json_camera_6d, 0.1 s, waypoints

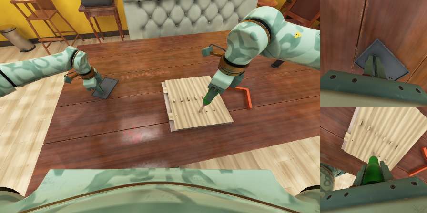R 198 -47 409, 0 51 86, 61 -68 40, 37. L -338 -88 611, 0 50 87, -25 -84 48, 7. Base. Head 0 60. Camera 501, 0 -50 -87
{"right": {"position": [0.198, -0.047, 0.409], "rotation": [-0.791, -0.526, 0.313, 0.612, -0.679, 0.404], "gripper": 0.037}, "left": {"position": [-0.338, -0.088, 0.611], "rotation": [-0.967, 0.220, -0.126, -0.254, -0.838, 0.483], "gripper": 0.007}, "base": [0.000, 0.000, 0.000], "head": [0.001, 1.046]}

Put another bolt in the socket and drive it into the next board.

{"right": {"position": [0.201, -0.047, 0.409], "rotation": [-0.796, -0.519, 0.311, 0.605, -0.684, 0.407], "gripper": 0.020}, "left": {"position": [-0.338, -0.087, 0.613], "rotation": [-0.968, 0.217, -0.124, -0.250, -0.839, 0.484], "gripper": 0.000}, "base": [0.000, 0.000, 0.000], "head": [-0.009, 1.043]}
